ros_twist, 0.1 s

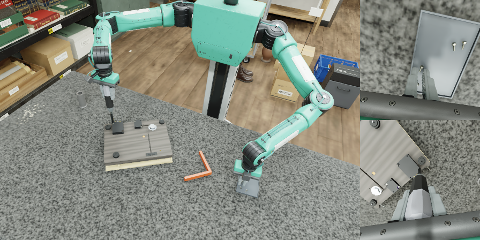R 638 -359 1006, 0 0 -100, 9 -100 0, 32. L 652 328 775, 2 0 -100, -13 99 0, 9. Base. Camera 1359 272 1751, -67 -25 -69, -40 91 6

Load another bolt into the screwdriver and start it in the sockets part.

right_twist: {linear: {x: 0.000, y: 0.000, z: -0.005}, angular: {x: 0.00, y: 0.00, z: 0.00}}
right_gripper: {position: 0.022}
left_twist: {linear: {x: 0.000, y: 0.000, z: 0.000}, angular: {x: 0.00, y: 0.00, z: 0.00}}
left_gripper: {position: 0.010}
cmd_vel: {linear: {x: 0.000, y: 0.000}, angular: {z: 0.00}}
